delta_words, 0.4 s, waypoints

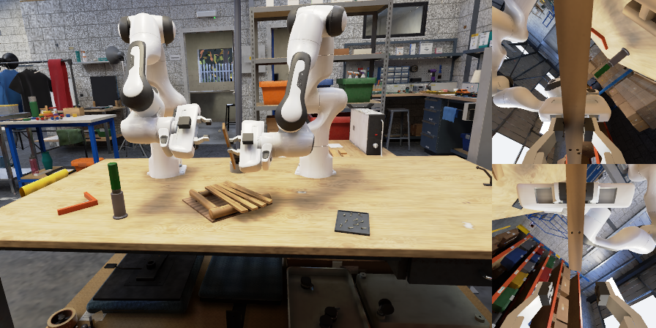R -135 156 1013, 99 1 -10, 8 -71 70, 50. L -59 226 1078, -99 0 11, -7 71 -70, 21. Camera 436, -1 26 96, 100 4 0

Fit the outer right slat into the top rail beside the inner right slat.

L left 14 away 2 tipaway 0 close 20
